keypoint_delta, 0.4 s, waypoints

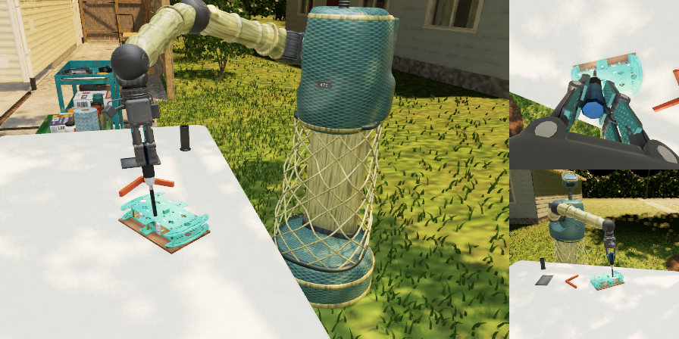R -267 368 917, 10 99 -10, -35 13 93, 26. Base. Camera 599, 1 40 92, 100 -3 0

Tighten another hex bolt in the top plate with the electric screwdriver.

R510495488468507546486496498 B500500500
